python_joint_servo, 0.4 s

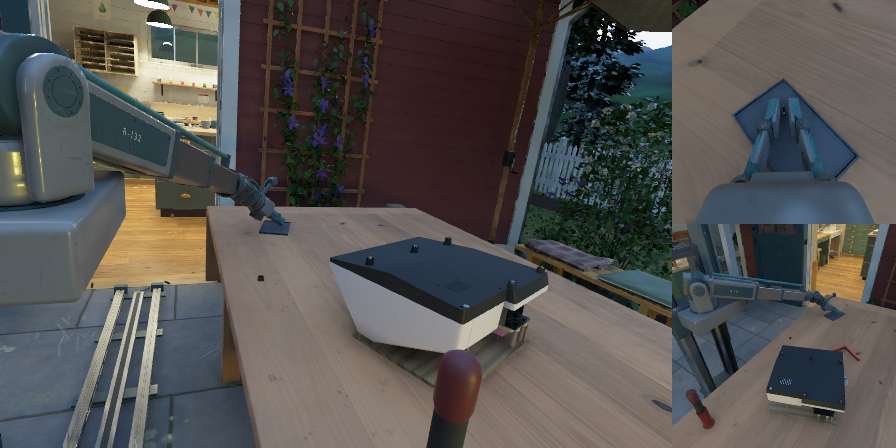R joints -61 72 157 157 -49 -28 -119, 557 750 786, 67 47 -57, 57 -82 0, 11. Torso joints 668. Base. Camera 261 -583 1163, 35 90 -26, 94 -33 10
arm.servo_j([-1.067, 1.253, 0.157, 0.157, -0.852, -0.497, -2.080])
arm.gripper.move(0.011)
torso.move(0.668)
base.move(0.000, 0.000, 0.000)

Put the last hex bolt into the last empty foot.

arm.servo_j([-1.067, 1.249, 0.158, 0.158, -0.856, -0.495, -2.075])
